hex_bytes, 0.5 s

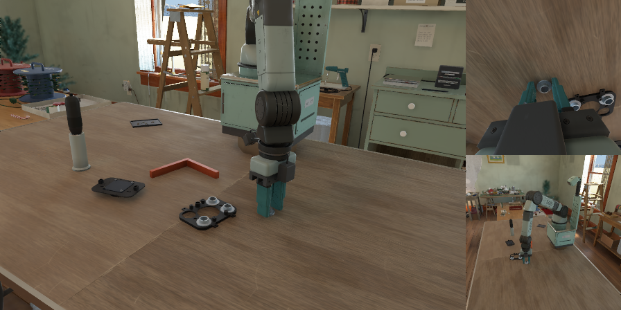R 93 392 686, 0 100 0, -72 0 -69, 35. Camera 414, 1 37 93, 100 -3 0

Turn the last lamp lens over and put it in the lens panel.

8008007FB800800800D10
